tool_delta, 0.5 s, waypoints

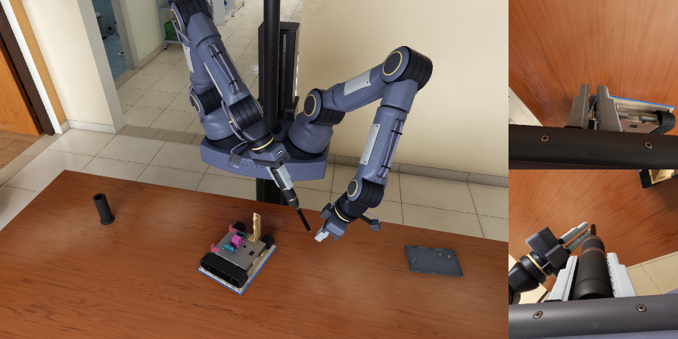R 72 654 758, 45 87 -20, -54 44 72, 32. L 180 814 710, -39 91 17, -41 0 -91, 8. Base. Camera 915, -1 62 78, 100 1 0

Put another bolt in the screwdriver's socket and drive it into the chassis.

R525475415481507475468 L604454471500515503504
